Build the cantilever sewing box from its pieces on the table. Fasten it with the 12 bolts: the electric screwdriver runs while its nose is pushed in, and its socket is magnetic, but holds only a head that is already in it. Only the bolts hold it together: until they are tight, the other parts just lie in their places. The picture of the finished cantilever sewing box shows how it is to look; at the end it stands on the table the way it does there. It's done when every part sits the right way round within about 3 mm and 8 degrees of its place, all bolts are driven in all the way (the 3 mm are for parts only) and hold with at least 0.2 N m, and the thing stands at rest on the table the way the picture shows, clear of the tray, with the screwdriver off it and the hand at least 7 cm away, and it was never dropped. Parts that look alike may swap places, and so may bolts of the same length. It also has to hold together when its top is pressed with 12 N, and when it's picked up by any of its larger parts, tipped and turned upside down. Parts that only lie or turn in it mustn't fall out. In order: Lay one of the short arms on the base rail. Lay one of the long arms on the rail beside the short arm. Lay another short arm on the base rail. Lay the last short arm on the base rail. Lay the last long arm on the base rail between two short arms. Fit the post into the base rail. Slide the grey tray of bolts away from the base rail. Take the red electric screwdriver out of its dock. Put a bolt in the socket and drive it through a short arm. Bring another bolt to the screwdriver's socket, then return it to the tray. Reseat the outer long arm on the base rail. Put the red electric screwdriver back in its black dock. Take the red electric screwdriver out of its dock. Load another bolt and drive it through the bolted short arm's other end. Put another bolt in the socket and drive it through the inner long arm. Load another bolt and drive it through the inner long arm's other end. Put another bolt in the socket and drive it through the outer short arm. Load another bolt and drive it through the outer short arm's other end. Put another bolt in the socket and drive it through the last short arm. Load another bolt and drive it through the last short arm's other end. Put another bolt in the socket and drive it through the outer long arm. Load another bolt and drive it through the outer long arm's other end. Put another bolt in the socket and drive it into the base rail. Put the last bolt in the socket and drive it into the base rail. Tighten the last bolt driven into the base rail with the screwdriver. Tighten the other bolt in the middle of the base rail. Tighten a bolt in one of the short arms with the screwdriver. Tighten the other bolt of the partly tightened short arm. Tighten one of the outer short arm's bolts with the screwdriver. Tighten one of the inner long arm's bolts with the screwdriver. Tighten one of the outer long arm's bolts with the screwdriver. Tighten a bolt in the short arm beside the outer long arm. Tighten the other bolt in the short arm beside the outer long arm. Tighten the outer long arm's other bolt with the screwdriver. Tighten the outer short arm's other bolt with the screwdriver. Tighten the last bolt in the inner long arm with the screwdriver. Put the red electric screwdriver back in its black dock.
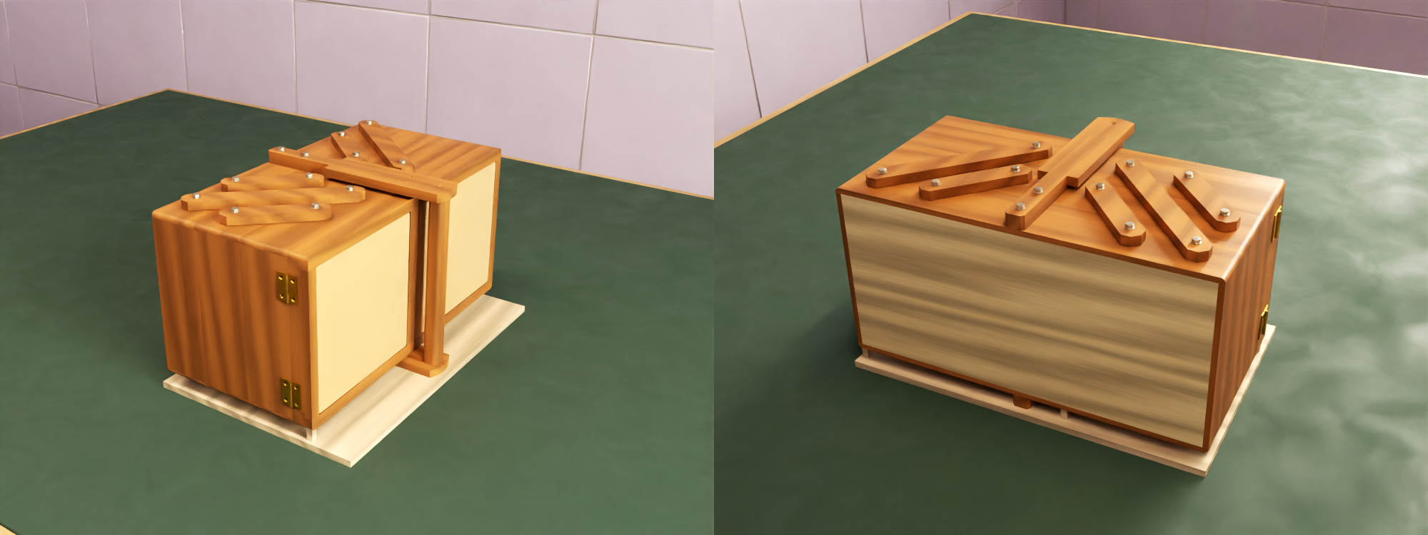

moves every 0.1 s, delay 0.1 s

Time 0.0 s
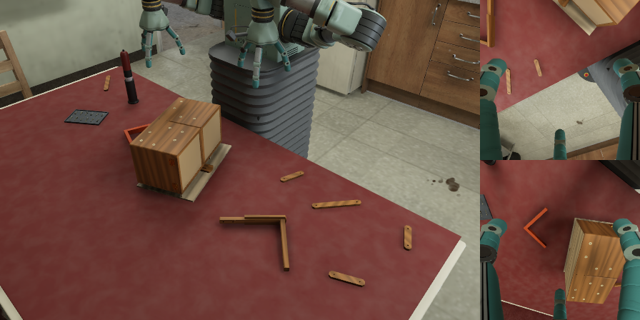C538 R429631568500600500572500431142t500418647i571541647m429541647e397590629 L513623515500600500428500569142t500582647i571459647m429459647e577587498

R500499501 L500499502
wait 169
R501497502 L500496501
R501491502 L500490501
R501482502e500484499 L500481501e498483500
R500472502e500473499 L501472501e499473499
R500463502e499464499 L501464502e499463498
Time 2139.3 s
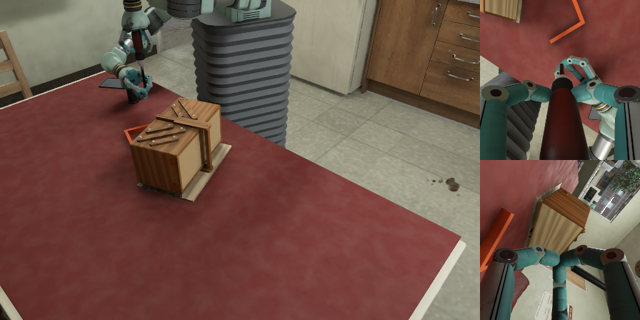C538 R408677587569519431514402486003t500490632i508505632m492504632e401643686 L409637588500600499411500455025t500522632i518491631m483492631e459579540

L501492502
Ri501500500 L501486502
L501481501
L501479501
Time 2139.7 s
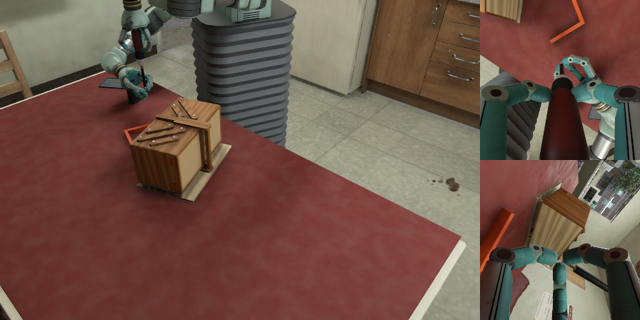C538 R408677587569520431514402486009t500487633i511506633m489506633e401643686 L409636588500600498411500455025t500522632i518491631m483492631e459579540

L501481502
L501486502
hold
hold
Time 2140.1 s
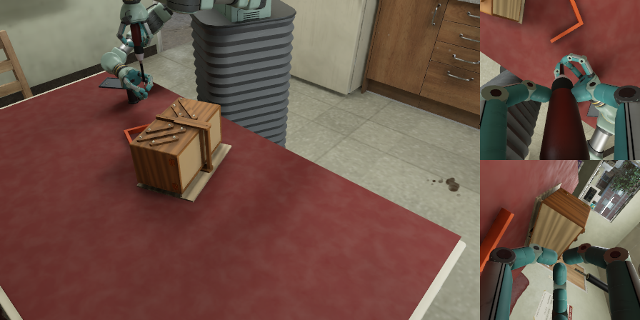C538 R408677587569520431514402486009t500487633i511506633m489506633e401643686 L409631588500600499411500455025t500522632i518491631m483492631e460575541

hold
hold
hold
hold
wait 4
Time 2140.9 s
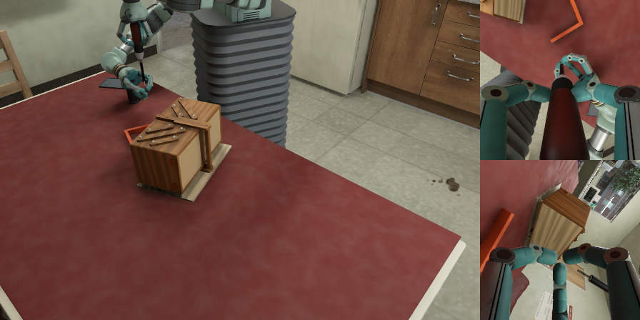C538 R408677587569520431514402486009t500487633i511506633m489506633e401643686 L409631588500600499411500455025t500522632i518491631m483492631e460575541

hold
hold
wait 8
R499499504 L501495500
R495499509501500501500 L502490496499500500500
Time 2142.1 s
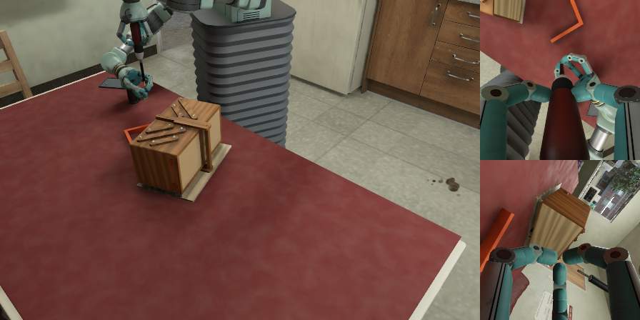C538 R408677587569520431514402486009t500487633i511506633m489506633e401643686 L409631588500600499411500455025t500522632i518491631m483492631e460575541

R490498516505499502500 L505486485
R483495525510499504500 L510484468498499501500
R479491531516498506500 L516484453498499501500
R476488536520497508500 L521484443497498501500
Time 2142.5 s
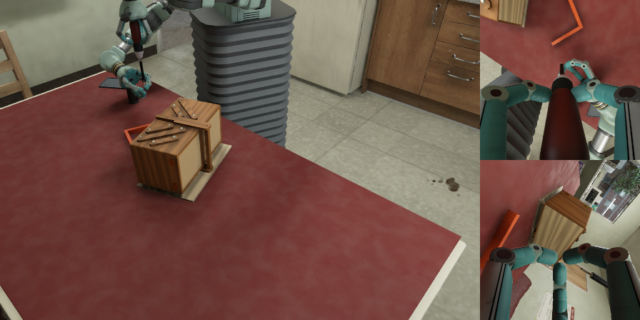C538 R405677592569525432516403481009t500487633i511506633m489506633e398640691 L410628582500600497411499455025t500522632i518491631m483492631e465573538

R475486538522497509500 L524484438
R473485539523498510500 L526484436498498500500
R471487539524499510500 L529484436498498500500
R469491540524501510500 L532484436
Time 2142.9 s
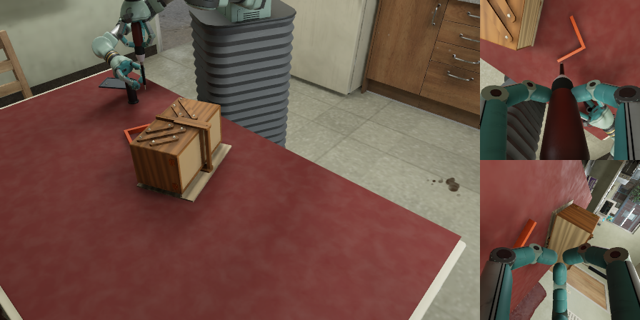C538 R397674603568545442525411461009t500487633i511506633m489506633e390628698 L416624563499600496412497453025t500523632i518491631m483492631e480571531

R468496541524502511500 L534483437499498500500
R468501542523503511500 L536483437
R468505542523503512500 L537484439500498499500
R468508542522504512500 L538487440501498499500
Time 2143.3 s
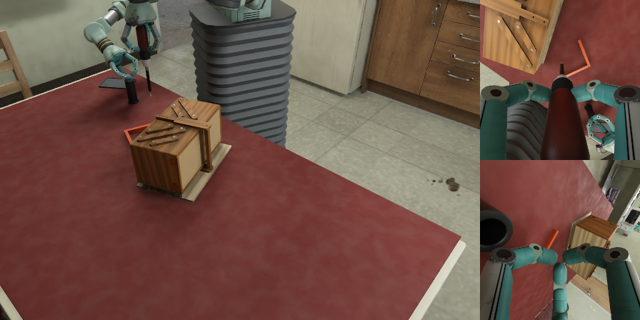C538 R389674613562562452531425442009t500487633i511506633m489506633e386619701 L424620546499600495413497452025t500523632i518491631m483492631e491570527

R468509543522505512500t500499500 L537493443501497499500
R467510543521507513500 L536501448502497499500
R466511544521508513500 L530509458
R465511544520508514500 L520514473
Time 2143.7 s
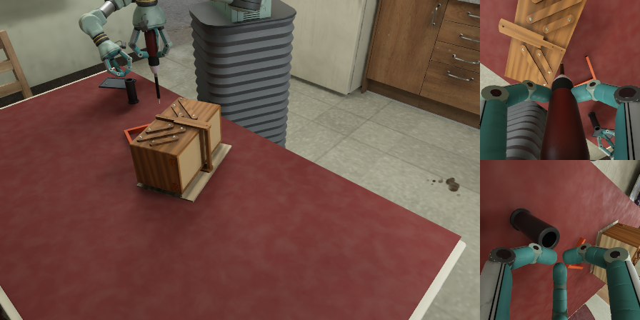C538 R379677626552578465536444426010t500487633i511506633m489506633e384611705 L435618528500600496414498449025t500523632i518491631m483492631e504571525

R465512544520509514500i501501500m499501500 L511513486
R465512544519510515500 L504508496
R465512544519510515500
R465512543518510516500
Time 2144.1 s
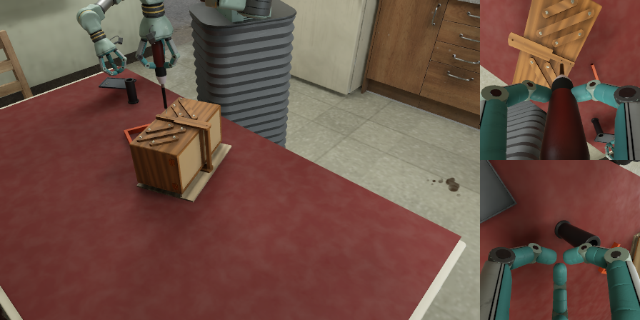C538 R368681639537590479535465413011t500486633i512507633m488507633e383606708 L440622521501600498414500448025t500523632i518491631m483492631e509574524

R465511543517511516500
R465512543516512517500 L501498501
R465512543515512517500
R465512543515512518500
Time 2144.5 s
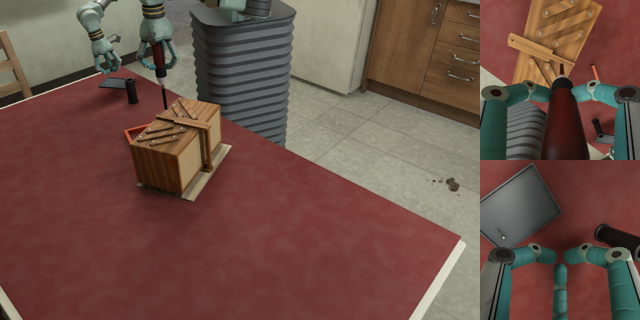C538 R357686652521598493528487405012t500486633i512507633m488507633e382602711 L440623521501600497414500448025t500523632i518491631m483492631e509575524

R467512541514512517500
R471510536511510515500
R479507527508508511500
R487503517
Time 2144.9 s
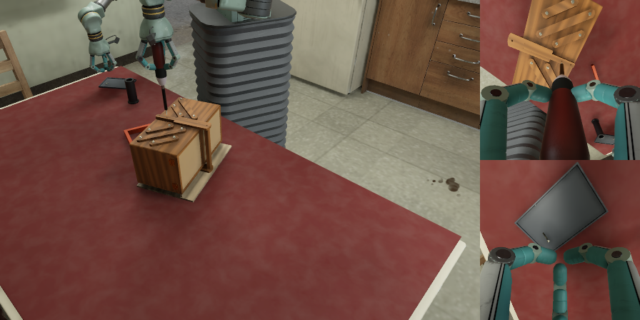C538 R346690665504600506517506402012t500486633i512507633m488507633e382601713 L440623521501600497414500448025t500523632i518491631m483492631e509575524

R494501509
hold
hold
hold
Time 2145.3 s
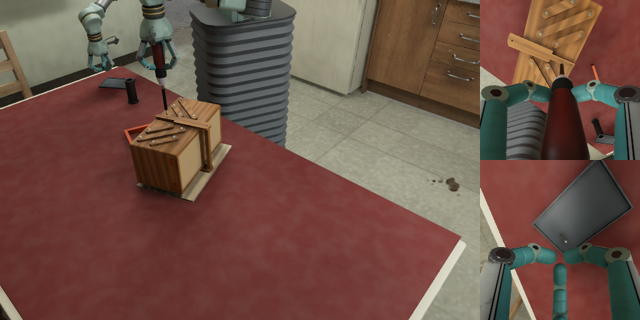C538 R343691669499599510512510401012t500486633i512507633m488507633e382601714 L440623521501600497414500448025t500523632i518491631m483492631e509575524

hold
hold
hold
hold
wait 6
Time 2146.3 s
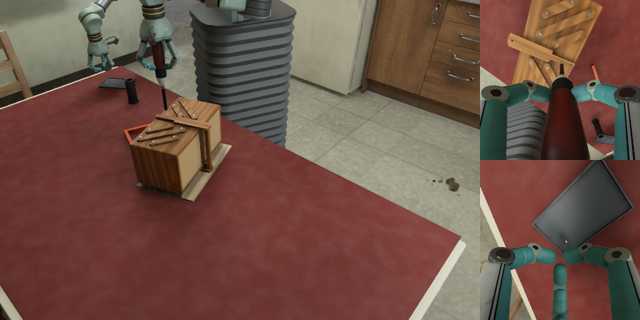C538 R343691669499599510512510401012t500486633i512507633m488507633e382601713 L440623521501600497414500448025t500523632i518491631m483492631e509575524

hold
hold
hold
hold
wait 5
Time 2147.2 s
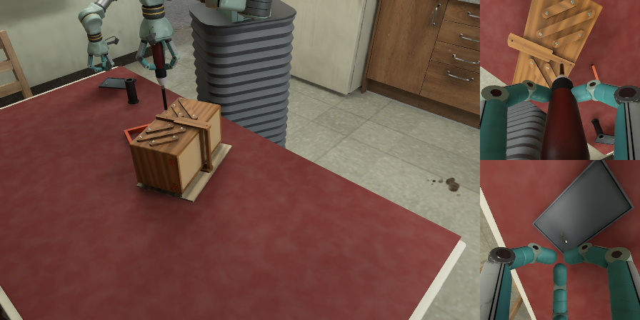C538 R343691669499599510512510401012t500486633i512507633m488507633e382601713 L440623521501600497414500448025t500523632i518491631m483492631e509575524

hold
hold
L501498501
L500498500
L500499499
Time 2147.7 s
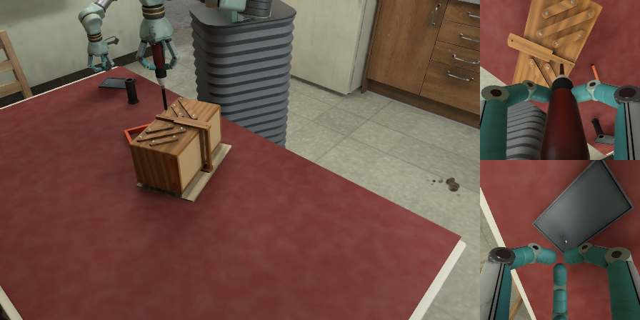C538 R343691669499599510512510401012t500486633i512507633m488507633e382601713 L440623521501600497414500448025t500523632i518491631m483492631e509575524

L500500498
L500501499
L501501500
L501501501
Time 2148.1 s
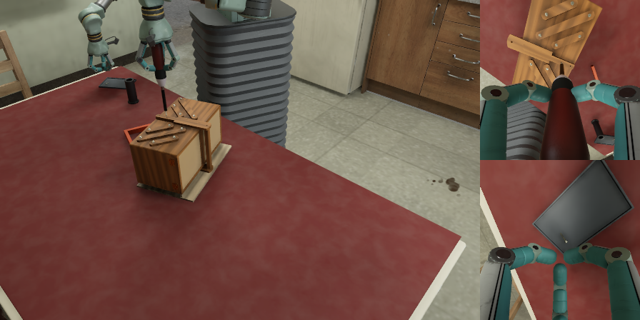C538 R343691669499599510512510401012t500486633i512507633m488507633e382601713 L439624520501600497414500448025t500523632i518491631m483492631e509575524

hold
L501500502
hold
L501500501
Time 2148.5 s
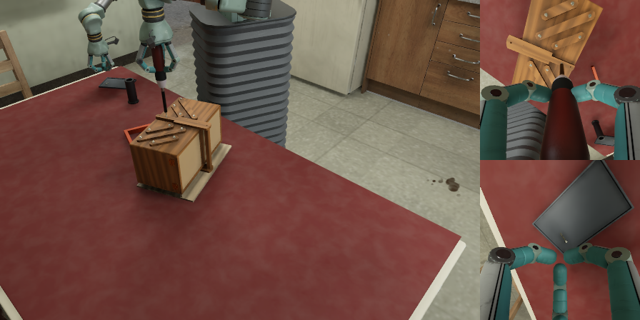C538 R343691669499599510512510401012t500486633i512507633m488507633e382601713 L439624520501600497414500448025t500523632i518491631m483492631e509576524

L501500501
L501500502
L501500502
L501500502
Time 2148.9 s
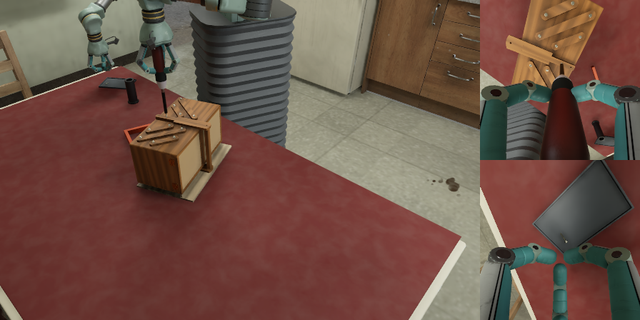C538 R343691669499599510512510401012t500486633i512507633m488507633e382601713 L439625519501600497414500448025t500523632i518491631m483492631e509576524

L501500502
L501501502
hold
L501500502
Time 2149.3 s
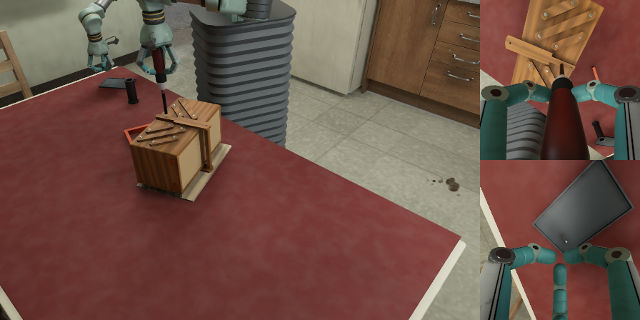C538 R343691669499599510512510401012t500486633i512507633m488507633e382601713 L439626520501600497414499448025t500523632i518491631m483492631e509576523

L501499502
L501499502
L501499501
L501499501
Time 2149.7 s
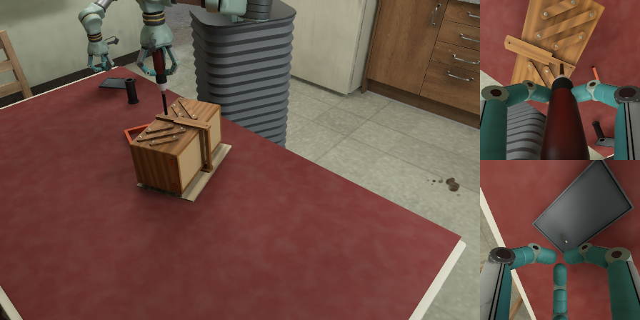C538 R343691669499599510512510401012t500486633i512507633m488507633e382601713 L439627520501600497414500448025t500523632i518491631m483492631e509577523

L501500501
hold
L501499502
hold
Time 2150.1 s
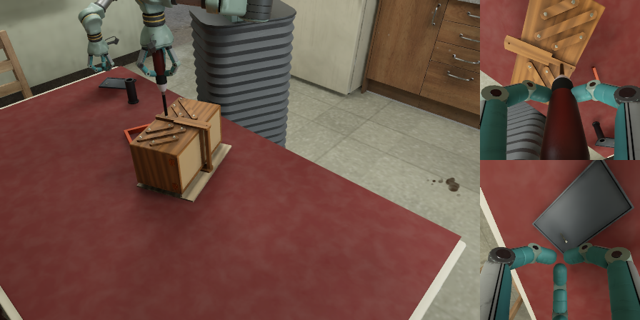C538 R343691669499599510512510401012t500486633i512507633m488507633e382601713 L439627520501600497414499448025t500523632i518491631m483492631e510577523

hold
hold
hold
L501497501
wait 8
L501498502
hold
L501499503
hold
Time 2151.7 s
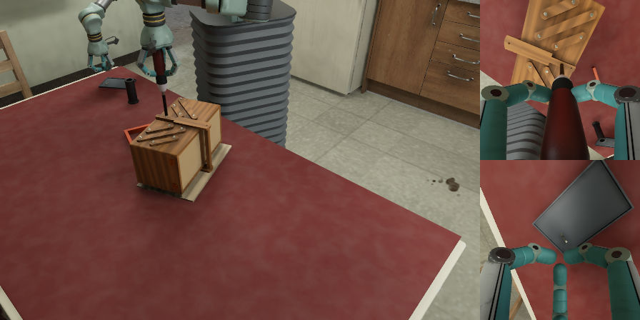C538 R343691669499599510512510401012t500486633i512507633m488507633e382601713 L439627519501600497414499448025t500523632i518491631m483492631e510577523

hold
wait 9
L500499502
L499498502
L499498501
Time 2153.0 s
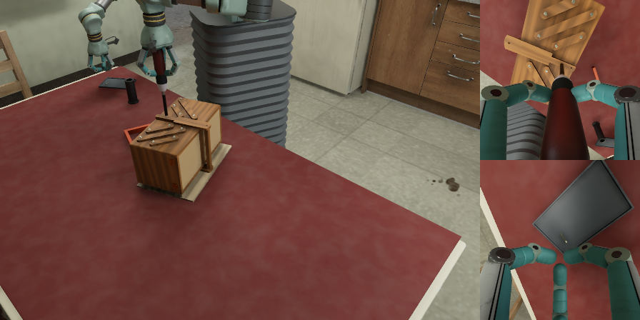C538 R343691669499599510512510401012t500486633i512507633m488507633e382601713 L439627520501600497414499448025t500523632i518491631m483492631e510577523

L499498500
L500498499
L501498499
L502498500
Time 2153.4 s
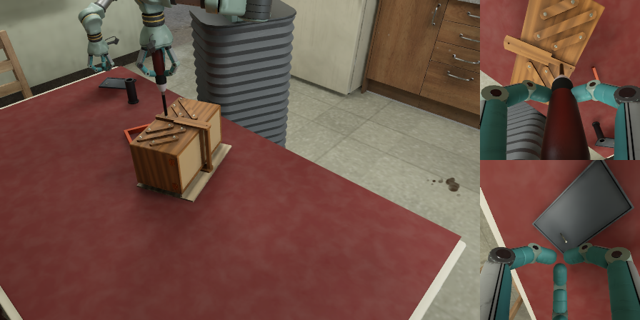C538 R343691669499599510512510401012t500486633i512507633m488507633e382601713 L439627519501600497414500448025t500523632i518491631m483492631e509577523

L503498501
L503498503
hold
hold
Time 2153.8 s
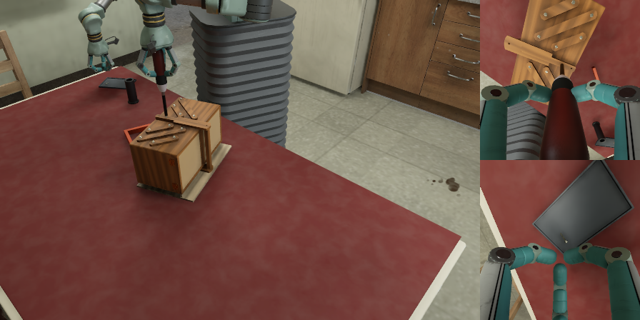C538 R343691669499599510512510401012t500486633i512507633m488507633e382601713 L440628519501600497414499449025t500523632i518491632m483492631e510577523

L500498503
hold
L499498502
L499498501
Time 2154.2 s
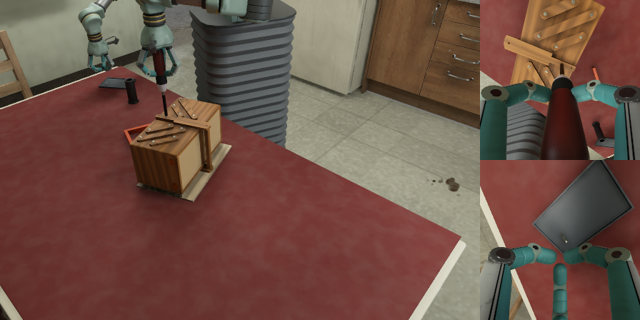C538 R343691669499599510512510401012t500486633i512507633m488507633e382601713 L439628520501600497414499448025t500523632i518491631m483492631e510577523

hold
L501498500
hold
L502498501
